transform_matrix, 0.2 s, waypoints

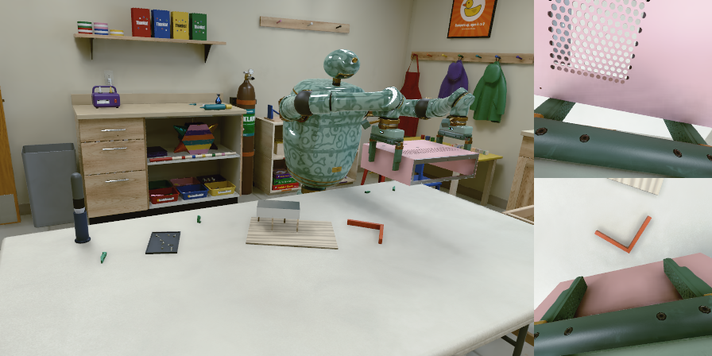R 605 -215 262, 1 -1 -100, -99 12 -1, 110. L 645 114 260, 1 0 -100, -99 12 -1, 110. Base. Camera 1489 -1279 600, -80 53 -30, 54 84 4
right matrix: -0.122 -0.992 0.006 0.605 -0.992 0.122 -0.006 -0.215 0.005 -0.007 -1.000 0.262; gripper: 0.110
left matrix: -0.122 -0.992 0.008 0.645 -0.993 0.122 -0.005 0.114 0.004 -0.008 -1.000 0.260; gripper: 0.110
base: 0.000 0.000 0.000

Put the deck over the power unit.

right matrix: -0.115 -0.993 0.011 0.603 -0.993 0.115 -0.003 -0.206 0.002 -0.011 -1.000 0.269
left matrix: -0.123 -0.992 0.007 0.641 -0.992 0.123 -0.011 0.101 0.010 -0.008 -1.000 0.267
base: 0.000 -0.005 -0.023
